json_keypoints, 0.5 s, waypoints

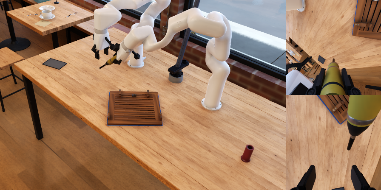R 411 -301 230, 0 0 -100, 100 9 0, 70. L 426 -150 271, -4 -61 -79, 67 57 -47, 33. Camera 1456 942 1137, -61 -52 -60, -68 73 6
{"right": {"points": [411.0, -300.5, 350.0, 365.9, -304.4, 230.0, 455.9, -296.7, 230.0]}, "left": {"points": [430.2, -76.4, 366.4, 443.6, -134.4, 258.9, 408.0, -164.8, 284.0]}}

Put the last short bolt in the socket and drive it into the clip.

{"right": {"points": [410.9, -300.2, 350.1, 365.9, -304.1, 230.1, 455.8, -296.4, 230.1]}, "left": {"points": [415.3, -68.1, 369.3, 425.7, -130.0, 266.6, 406.6, -134.9, 269.5]}}
